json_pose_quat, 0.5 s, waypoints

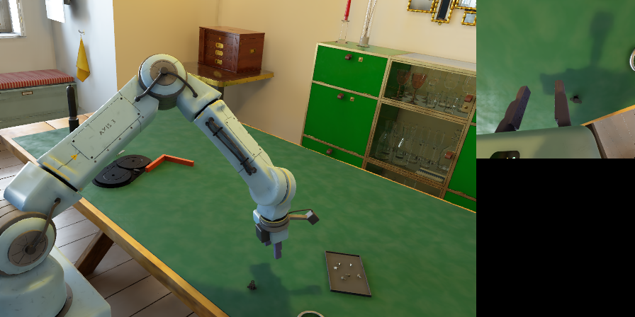R 540 -251 63, 18 -7 -98, -39 -92 0, 42. Base. Camera -88 -647 640, 69 60 -42, 68 -73 8
{"arm": {"position": [0.540, -0.251, 0.063], "rotation": [0.018, 0.975, -0.200, 0.097], "gripper": 0.042}, "base": [0.000, 0.000, 0.000]}

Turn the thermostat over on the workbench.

{"arm": {"position": [0.524, -0.249, 0.064], "rotation": [-0.017, 0.982, 0.076, 0.173]}}
